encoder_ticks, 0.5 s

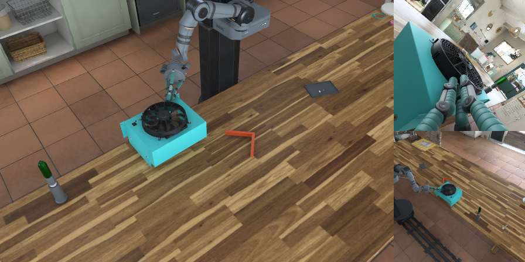R joints 37 56 60 99 104 84 -98, 376 -682 157, 71 -70 -11, 8 -7 99, 8. Torso joints 664. Base. Camera 1436 -1267 1205, -57 39 -72, 60 80 -4
2466,2688,2733,3174,3232,3000,934,8,664,0,0,2048

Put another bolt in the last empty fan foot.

2463,2692,2731,3180,3232,3001,931,6,664,0,0,2048
